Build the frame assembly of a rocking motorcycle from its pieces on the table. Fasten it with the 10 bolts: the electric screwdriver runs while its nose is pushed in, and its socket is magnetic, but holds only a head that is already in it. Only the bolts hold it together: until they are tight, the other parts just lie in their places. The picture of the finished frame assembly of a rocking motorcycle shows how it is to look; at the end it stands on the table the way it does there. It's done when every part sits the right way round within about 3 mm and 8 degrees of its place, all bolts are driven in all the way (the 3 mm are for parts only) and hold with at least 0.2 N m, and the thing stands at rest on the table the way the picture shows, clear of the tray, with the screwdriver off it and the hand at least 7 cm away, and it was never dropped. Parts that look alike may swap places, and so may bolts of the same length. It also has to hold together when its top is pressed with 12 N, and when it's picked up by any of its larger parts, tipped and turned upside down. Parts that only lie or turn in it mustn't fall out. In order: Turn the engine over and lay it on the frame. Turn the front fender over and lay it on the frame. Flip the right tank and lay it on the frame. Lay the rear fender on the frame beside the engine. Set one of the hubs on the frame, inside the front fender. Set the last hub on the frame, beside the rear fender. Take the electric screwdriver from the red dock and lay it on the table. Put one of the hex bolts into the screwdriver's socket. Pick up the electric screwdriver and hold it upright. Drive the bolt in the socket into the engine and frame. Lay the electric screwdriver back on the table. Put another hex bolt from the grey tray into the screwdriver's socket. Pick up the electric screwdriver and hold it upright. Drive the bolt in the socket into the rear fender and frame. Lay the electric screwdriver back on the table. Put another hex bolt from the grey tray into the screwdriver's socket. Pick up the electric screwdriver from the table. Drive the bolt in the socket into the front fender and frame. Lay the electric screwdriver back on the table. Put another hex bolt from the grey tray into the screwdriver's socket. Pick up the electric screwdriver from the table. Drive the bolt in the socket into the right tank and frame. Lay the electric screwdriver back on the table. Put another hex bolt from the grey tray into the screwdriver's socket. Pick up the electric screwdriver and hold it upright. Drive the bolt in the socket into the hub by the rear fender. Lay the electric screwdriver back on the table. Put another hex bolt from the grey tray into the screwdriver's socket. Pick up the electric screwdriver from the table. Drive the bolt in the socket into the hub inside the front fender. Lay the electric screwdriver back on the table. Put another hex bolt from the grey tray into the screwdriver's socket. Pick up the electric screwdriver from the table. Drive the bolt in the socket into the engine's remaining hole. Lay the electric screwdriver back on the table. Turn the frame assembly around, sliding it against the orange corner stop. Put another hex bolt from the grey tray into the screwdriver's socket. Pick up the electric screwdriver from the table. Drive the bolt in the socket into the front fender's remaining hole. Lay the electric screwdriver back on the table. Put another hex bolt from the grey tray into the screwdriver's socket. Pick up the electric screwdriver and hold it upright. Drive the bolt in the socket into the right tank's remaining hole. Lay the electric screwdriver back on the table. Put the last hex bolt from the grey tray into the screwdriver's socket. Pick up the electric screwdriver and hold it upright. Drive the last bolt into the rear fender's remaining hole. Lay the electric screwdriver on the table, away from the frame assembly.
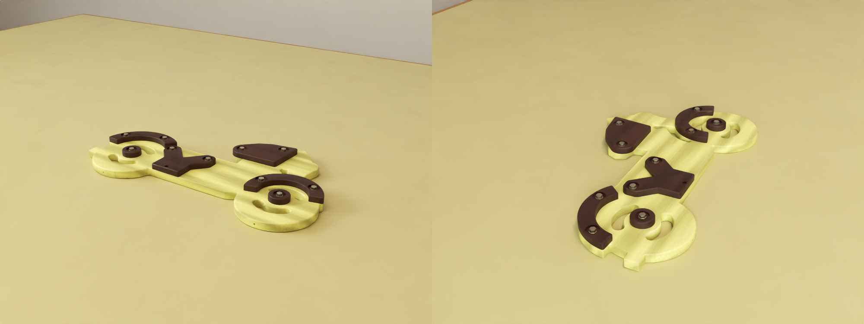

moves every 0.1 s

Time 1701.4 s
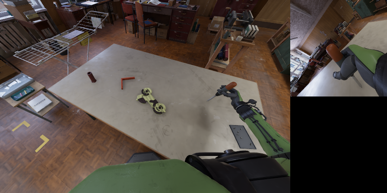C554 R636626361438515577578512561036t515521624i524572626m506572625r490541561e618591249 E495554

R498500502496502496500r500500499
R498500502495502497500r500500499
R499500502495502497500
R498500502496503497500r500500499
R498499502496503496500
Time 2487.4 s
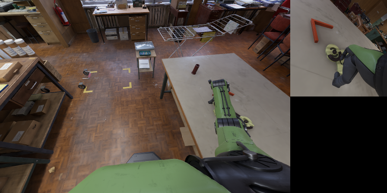C554 R637656350491599490600508495030t516516607i516578608m506543574r490540566e594603284 E495554

R524502481498506497500 B504500503
R535504472496509496500 B515500484
R537505470496510496500 B531499467
R534506473496510496500 B545498454
R530505476496509497500 B555497445
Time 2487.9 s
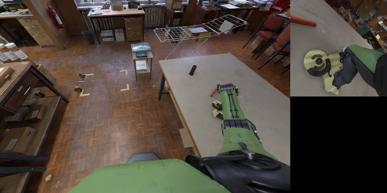C554 R652658338496599486598501480030t516516607i516578608m506543574r490540566e599600282 E495554

R524503479497507498500 B560497440
R516502484498505499500 B560497440
R508501492 B556497444
R500499499500500500500 B548498451
R491498507501497500500 B536498464
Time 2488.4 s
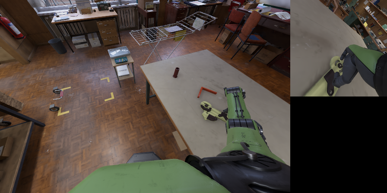C554 R659659330496598483596499473030t516516607i516578608m506543574r490540566e601597281 E495554

R482497515502495501500 B521499480
R476495519503493502500
R474494521503493502500
R479496516503494502500
R489499510
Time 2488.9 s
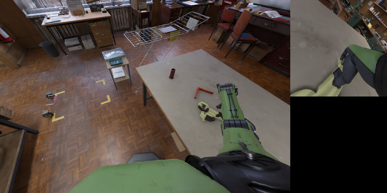C554 R649657340496599486598502482030t516516607i516578608m506543574r490540566e598601282 E495554

hold
hold
hold
R499499500
hold
